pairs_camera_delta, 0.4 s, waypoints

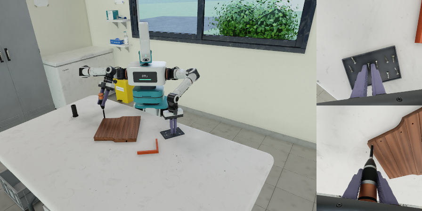R -430 -14 1694, -29 96 0, 79 24 -57, 36. L 106 183 1582, 4 90 44, -96 15 -23, 10. Base. Camera 875, -4 -90 -44

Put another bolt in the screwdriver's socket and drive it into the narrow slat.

R: position x=+0 y=+5 z=+2 rotation rx=+0.0 ry=-0.1 rz=+0.0 grip=-36 | L: position x=+0 y=+1 z=+1 rotation rx=+0.0 ry=-0.2 rz=+0.4 grip=-10 | base forward=+0 left=+0 turn_left=+0.0
